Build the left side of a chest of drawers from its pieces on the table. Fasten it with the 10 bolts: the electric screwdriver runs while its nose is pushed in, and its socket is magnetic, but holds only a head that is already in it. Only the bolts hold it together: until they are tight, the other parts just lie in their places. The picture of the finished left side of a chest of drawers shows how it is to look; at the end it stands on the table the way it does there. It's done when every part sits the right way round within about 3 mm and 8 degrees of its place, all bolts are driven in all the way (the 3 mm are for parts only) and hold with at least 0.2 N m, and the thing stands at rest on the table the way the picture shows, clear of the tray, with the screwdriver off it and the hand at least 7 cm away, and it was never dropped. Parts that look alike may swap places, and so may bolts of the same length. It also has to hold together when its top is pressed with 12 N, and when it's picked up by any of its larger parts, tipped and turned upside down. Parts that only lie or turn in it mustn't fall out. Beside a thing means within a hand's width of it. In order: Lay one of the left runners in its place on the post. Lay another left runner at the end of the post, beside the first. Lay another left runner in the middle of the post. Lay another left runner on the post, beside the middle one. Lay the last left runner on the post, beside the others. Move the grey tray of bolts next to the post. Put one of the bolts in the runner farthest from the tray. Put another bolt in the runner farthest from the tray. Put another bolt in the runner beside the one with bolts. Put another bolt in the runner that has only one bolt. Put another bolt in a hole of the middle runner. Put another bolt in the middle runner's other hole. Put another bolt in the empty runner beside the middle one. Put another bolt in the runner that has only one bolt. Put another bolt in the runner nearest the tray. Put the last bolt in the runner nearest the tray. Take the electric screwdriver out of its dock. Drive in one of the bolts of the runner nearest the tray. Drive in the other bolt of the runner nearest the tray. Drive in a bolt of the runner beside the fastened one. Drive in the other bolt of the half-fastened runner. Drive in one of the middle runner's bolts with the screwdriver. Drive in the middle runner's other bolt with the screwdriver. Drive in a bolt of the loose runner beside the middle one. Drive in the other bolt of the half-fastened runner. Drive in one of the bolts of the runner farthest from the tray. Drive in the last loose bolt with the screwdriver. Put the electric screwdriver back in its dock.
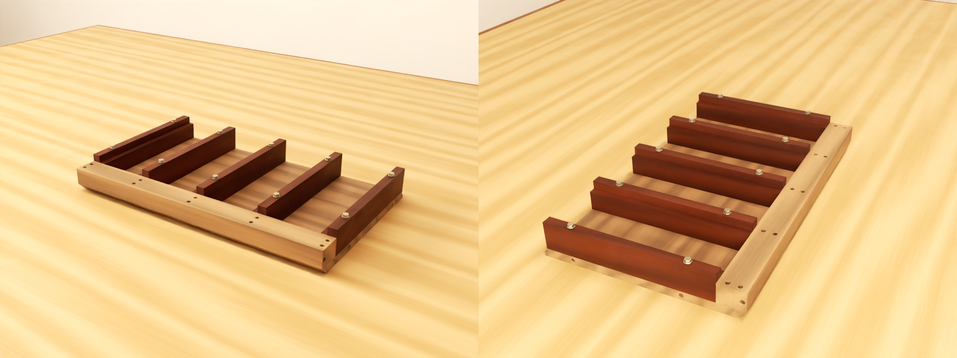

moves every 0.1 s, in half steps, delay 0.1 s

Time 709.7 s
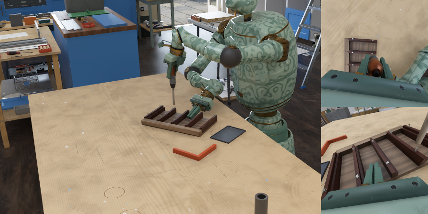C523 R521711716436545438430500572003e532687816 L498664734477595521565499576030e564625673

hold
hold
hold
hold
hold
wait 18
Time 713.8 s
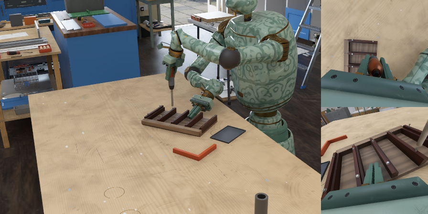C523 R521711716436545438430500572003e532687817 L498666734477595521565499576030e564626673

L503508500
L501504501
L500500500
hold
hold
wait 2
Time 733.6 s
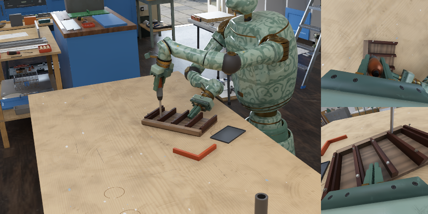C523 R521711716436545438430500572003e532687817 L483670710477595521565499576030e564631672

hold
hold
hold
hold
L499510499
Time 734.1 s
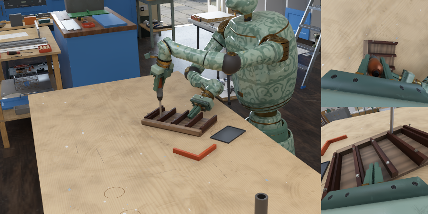C523 R521711716436545438430500572003e532687817 L483670710477595521565499576030e564632672

hold
hold
L500512500
hold
hold
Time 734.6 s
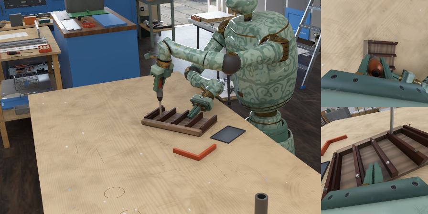C523 R521711716436545438430500572003e532687817 L483671710477595521565499576030e564632672

hold
hold
hold
hold
hold
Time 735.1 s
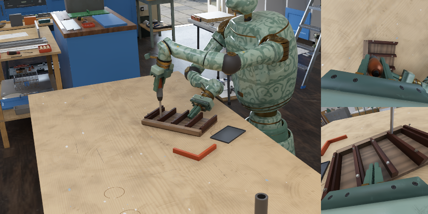C523 R521711716436545438430500572003e532687817 L483671710477595521565499576030e564632672

hold
hold
hold
L500512500
hold
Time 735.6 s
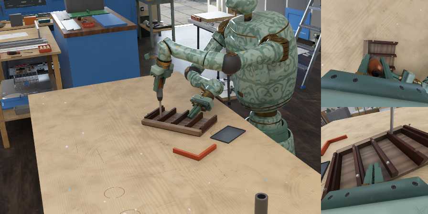C523 R521711716436545438430500572003e532687817 L483671710477595521565499576030e564632672

hold
hold
hold
hold
hold
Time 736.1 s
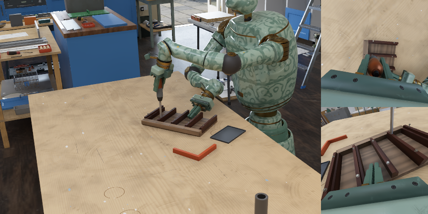C523 R521711716436545438430500572003e532687817 L483671710477595521565499576030e564632672

hold
hold
hold
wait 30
L500500500
L499488501
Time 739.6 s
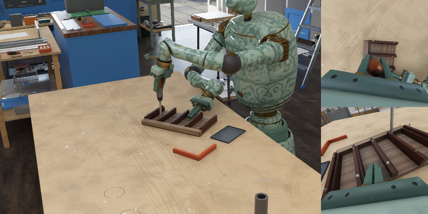C523 R521711716436545438430500572003e532687817 L483671710477595521565499576030e564632672

L493474504
L484460510
L463462523
L441478534
L436490538
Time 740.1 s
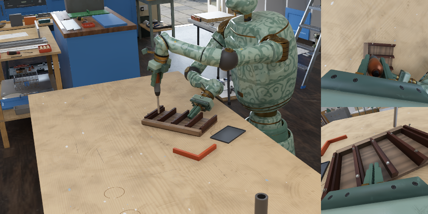C523 R521711716436545438430500572003e532687817 L478664713478595521565498576030e557627682

L446496534
L465502521
L482508510
L492508503
L499502501
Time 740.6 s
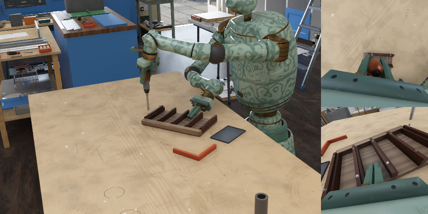C523 R521711716436545438430500572003e532687816 L467665720477595521565499576030e552626695

hold
hold
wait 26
L500500500
L499504499
L499506499
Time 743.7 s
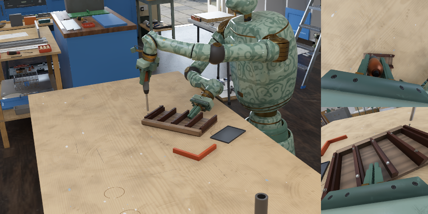C523 R521711716436545438430500572003e532687817 L467665720477595521565499576030e552627695

L500508500
L500508500
L501508499
hold
L500500500
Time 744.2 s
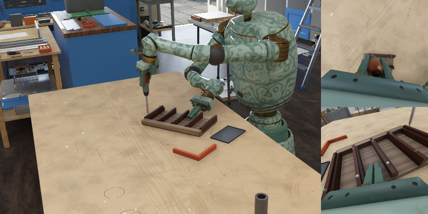C523 R521711716436545438430500572003e532687817 L467668720477595521565499576030e552628694

hold
hold
hold
hold
hold
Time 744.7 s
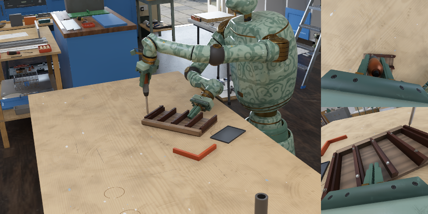C523 R521711716436545438430500572003e532687817 L467668720477595521565499576030e552628695

hold
hold
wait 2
L501500499
L503504500
L501508501
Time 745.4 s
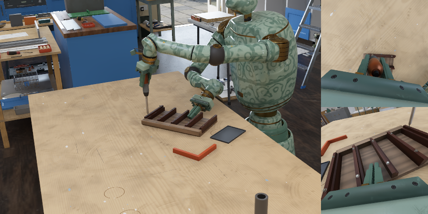C523 R521711716436545438430500572003e532687817 L467668720477595521565499576030e552628694

L500514500
L500512500
L500510500
L500512500
L501512501
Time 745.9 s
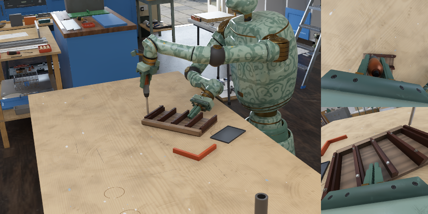C523 R521711716436545438430500572003e532687817 L467669720477595521565499576030e552629694

hold
hold
hold
L499510501
hold
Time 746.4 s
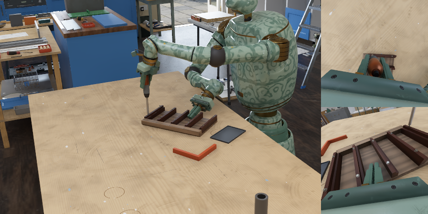C523 R521711716436545438430500572003e532687817 L467670720477595521565499576030e552629693

hold
L500510500
hold
hold
hold
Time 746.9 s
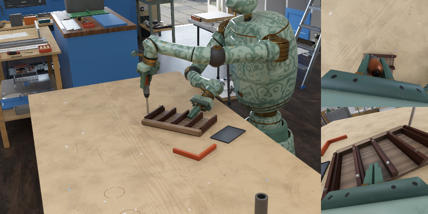C523 R521711716436545438430500572003e532687817 L467670720477595520565500576030e552629693

hold
hold
hold
L500510500
hold
